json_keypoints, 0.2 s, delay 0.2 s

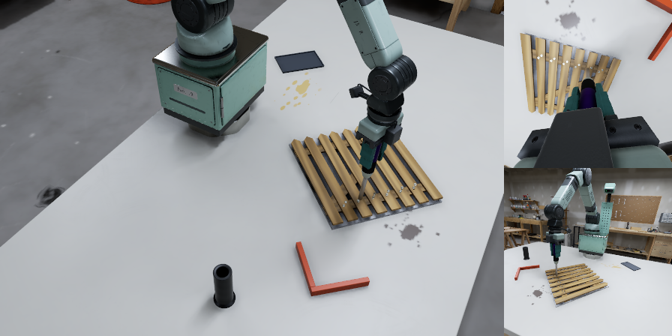R 504 -102 169, 0 0 -100, -29 -96 0, 29. Camera 681 -920 958, -36 59 -72, 85 52 0
{"arm": {"points": [504.9, -101.7, 289.2, 511.8, -78.1, 169.2, 497.2, -125.3, 169.3]}}

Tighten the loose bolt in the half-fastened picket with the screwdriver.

{"arm": {"points": [503.2, -101.2, 289.3, 506.7, -91.3, 169.3, 500.8, -110.4, 169.2]}}
